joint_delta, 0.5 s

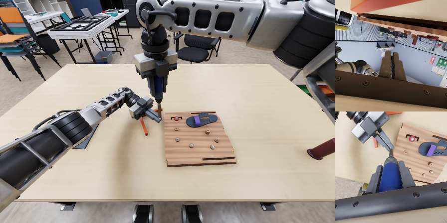R joints 102 7 -91 79 -79 92 42, 449 32 1000, 2 1 -100, 50 -86 0, 32. L joints 57 11 -60 30 -52 105 -111, 454 40 841, -56 -81 -19, 82 -57 0, 4. Torso joints 374. Base. Head 0 47. Camera 120 0 1247, 68 0 -73, 0 -100 0

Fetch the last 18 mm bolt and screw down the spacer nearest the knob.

R491500494508492490507490 L500501500503501499501497 B500500500
